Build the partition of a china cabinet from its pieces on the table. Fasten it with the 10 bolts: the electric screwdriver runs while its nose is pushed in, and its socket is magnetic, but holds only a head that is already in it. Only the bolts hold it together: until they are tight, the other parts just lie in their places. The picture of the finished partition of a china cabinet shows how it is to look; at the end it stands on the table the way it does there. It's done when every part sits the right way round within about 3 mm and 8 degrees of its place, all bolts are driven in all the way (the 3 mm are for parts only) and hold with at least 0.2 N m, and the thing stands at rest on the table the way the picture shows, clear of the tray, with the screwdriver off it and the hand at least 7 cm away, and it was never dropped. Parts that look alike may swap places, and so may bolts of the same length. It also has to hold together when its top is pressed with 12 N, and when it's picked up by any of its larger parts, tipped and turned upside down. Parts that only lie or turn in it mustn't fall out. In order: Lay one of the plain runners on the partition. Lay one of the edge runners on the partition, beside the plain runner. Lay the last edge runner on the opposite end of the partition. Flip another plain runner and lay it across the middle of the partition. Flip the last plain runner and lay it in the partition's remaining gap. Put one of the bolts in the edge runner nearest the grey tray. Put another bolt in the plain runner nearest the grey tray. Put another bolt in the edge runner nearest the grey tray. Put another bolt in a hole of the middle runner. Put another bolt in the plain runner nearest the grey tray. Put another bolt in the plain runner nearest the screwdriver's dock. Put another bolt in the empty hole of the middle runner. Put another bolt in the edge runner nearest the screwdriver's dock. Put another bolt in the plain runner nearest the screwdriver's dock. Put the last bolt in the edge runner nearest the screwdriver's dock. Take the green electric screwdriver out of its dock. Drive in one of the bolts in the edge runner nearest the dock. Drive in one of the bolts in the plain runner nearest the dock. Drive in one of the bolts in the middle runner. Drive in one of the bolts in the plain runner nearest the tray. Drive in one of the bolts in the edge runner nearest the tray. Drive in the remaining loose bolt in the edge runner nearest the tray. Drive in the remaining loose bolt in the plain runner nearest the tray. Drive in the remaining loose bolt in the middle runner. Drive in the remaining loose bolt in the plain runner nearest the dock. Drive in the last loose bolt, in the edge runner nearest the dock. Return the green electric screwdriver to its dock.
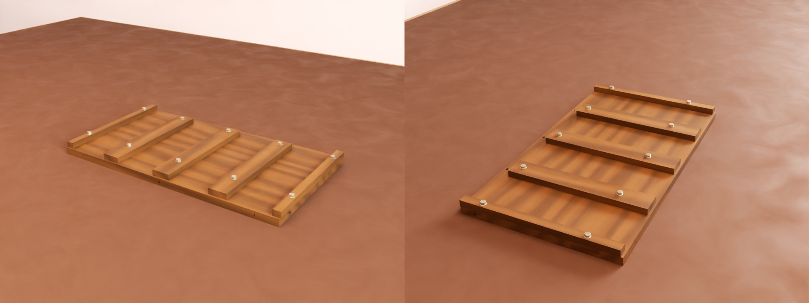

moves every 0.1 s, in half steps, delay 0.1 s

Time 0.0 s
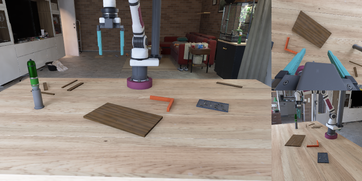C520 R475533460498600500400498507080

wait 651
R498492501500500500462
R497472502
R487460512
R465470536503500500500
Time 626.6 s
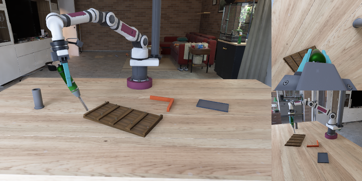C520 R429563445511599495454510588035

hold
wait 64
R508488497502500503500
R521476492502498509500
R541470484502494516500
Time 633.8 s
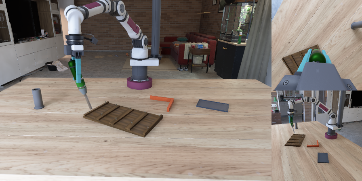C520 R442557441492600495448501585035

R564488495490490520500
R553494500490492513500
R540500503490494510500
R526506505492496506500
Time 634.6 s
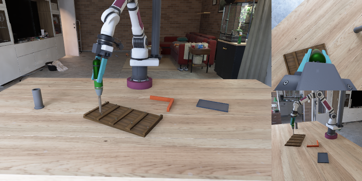C520 R460557440474595481440500580035

hold
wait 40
R503500500
R508504504
R506508505
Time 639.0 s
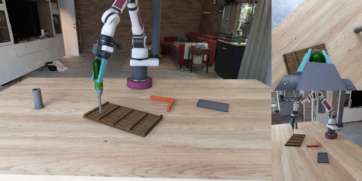C520 R460557440474595481440500580035

R502508503
R501508502
R500508500
R500508500
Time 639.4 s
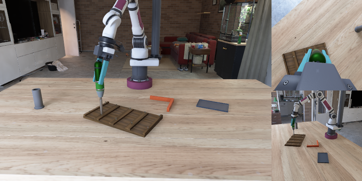C520 R461559441474595481440500580035

R500508500
R502506499
R500506500
R500508500
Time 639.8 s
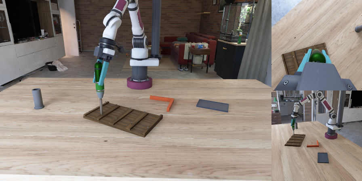C520 R461560441473595481440499580035

R500508500
hold
R498506501
hold
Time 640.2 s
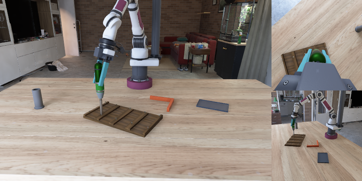C520 R461561441473595481440499580035

hold
hold
R500506500
hold
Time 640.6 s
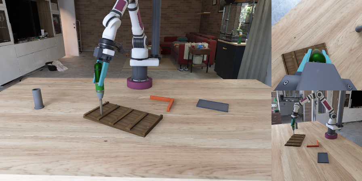C520 R461561441474595481440500580035

R499506498
hold
R500506500
hold
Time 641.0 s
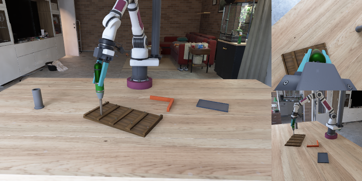C520 R461561441474595481440499580035

hold
hold
hold
R498506501
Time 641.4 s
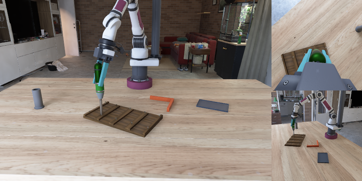C520 R461561441474595481440499580035

hold
hold
hold
R500506500
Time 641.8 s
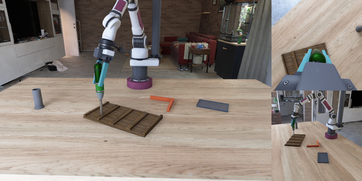C520 R461561441474595481440500580035

hold
hold
hold
hold
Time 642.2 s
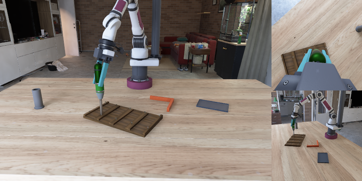C520 R461561441474595481440500580035

hold
hold
hold
R500506500
